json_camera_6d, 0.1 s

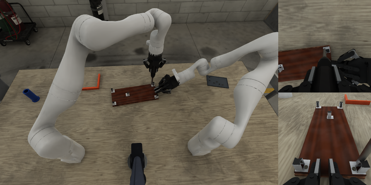R 129 -20 940, -85 44 31, -23 -82 53, 13. L 89 -146 854, 1 55 84, 100 -5 2, 28. Camera 813, 0 -55 -84
{"right": {"position": [0.129, -0.020, 0.940], "rotation": [-0.484, -0.379, -0.789, -0.226, -0.816, 0.532], "gripper": 0.013}, "left": {"position": [0.089, -0.146, 0.854], "rotation": [-0.055, -0.837, 0.545, 0.998, -0.049, 0.025], "gripper": 0.028}}

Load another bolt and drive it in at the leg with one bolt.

{"right": {"position": [0.129, -0.020, 0.941], "rotation": [-0.490, -0.378, -0.786, -0.225, -0.816, 0.533], "gripper": 0.013}, "left": {"position": [0.089, -0.146, 0.854], "rotation": [-0.055, -0.837, 0.544, 0.998, -0.044, 0.032], "gripper": 0.000}}
